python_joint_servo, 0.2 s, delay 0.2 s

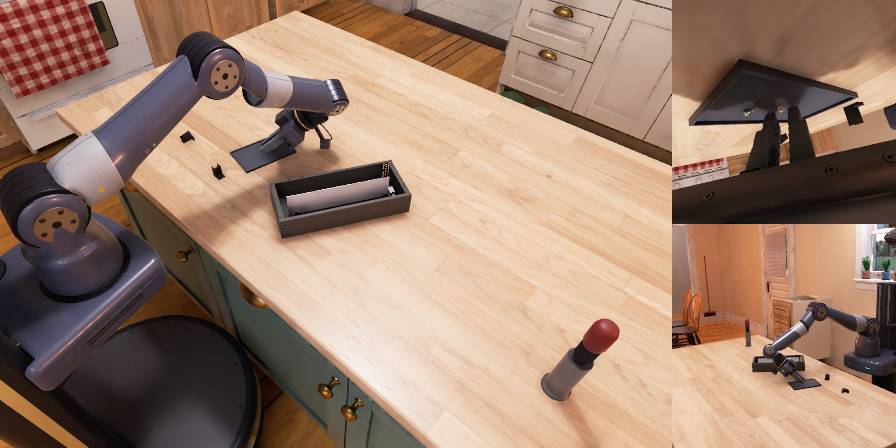R joints 17 75 43 32 102 38, 575 -35 23, -39 65 -65, -86 -51 0, 12. Torso joints 430. Base. Camera -132 -682 748, 58 35 -74, 53 -85 0
arm.servo_j([0.294, 1.305, 0.745, 0.558, 1.776, 0.660])
arm.gripper.move(0.012)
torso.move(0.430)
base.move(0.000, 0.000, 0.000)

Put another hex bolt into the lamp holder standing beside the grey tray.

arm.servo_j([0.295, 1.315, 0.743, 0.556, 1.769, 0.654])
